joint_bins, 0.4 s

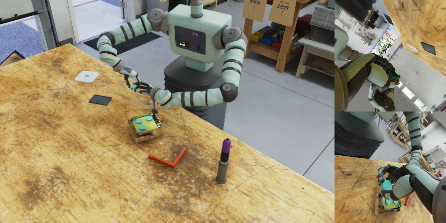R joints 65 52 -46 96 142 -100 -31, 453 -119 194, -3 4 -100, -42 91 5, 26, tips 13 20 104, 20 59 105, 5 59 105. L joints 65 35 -71 90 -23 42 -33, 451 -114 185, 42 -91 6, 90 42 9, 23, tips 12 -20 104, 19 -51 104, 5 -59 105. Torso joints 228. Base. Camera 1424 748 1026, -65 -45 -61, -56 83 0

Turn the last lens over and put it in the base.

128 128 128 128 128 128 128 37 128 128 128 128 128 128 128 128 128 128 128 128 128 128 128 128 78 128 136 130 128 127 128 128 120 130 128 128 128 128
